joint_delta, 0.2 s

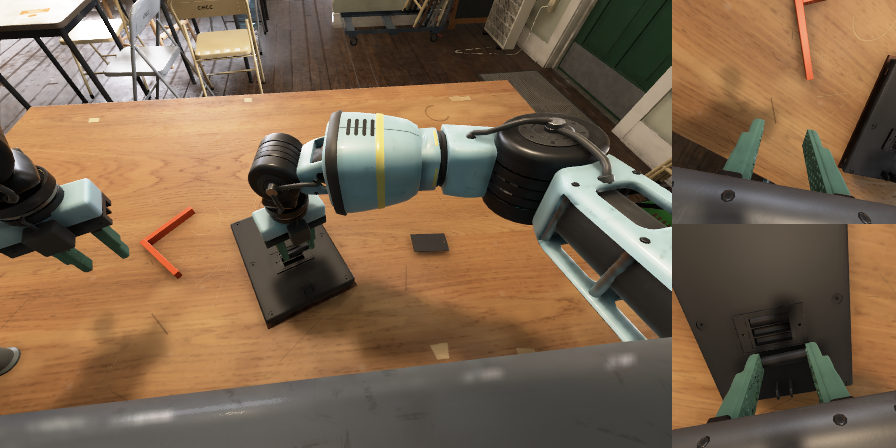R joints 106 5 -97 83 -98 82 56, 474 37 81, -1 -1 -100, 40 -92 1, 44. L joints 141 64 -122 120 -84 77 -107, 427 320 183, 0 0 -100, 36 -93 0, 40. Torso joints 422. Base. Head -6 54. Camera 179 -7 560, 58 -6 -81, -10 -99 0

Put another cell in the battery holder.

R485478495468488485507490 B500500500
